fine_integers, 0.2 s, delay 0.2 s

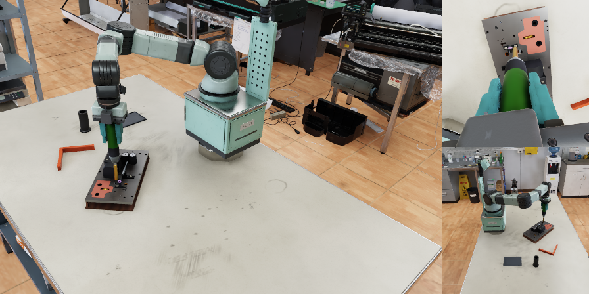R 485 2 238, 1 -1 -100, 72 -70 2, 34. Camera 1001 1020 933, -59 -60 -54, -74 68 5
48451,189,23759,28812,12133,39,3449

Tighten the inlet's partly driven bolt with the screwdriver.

46840,1749,22857,28903,12210,-38,2550
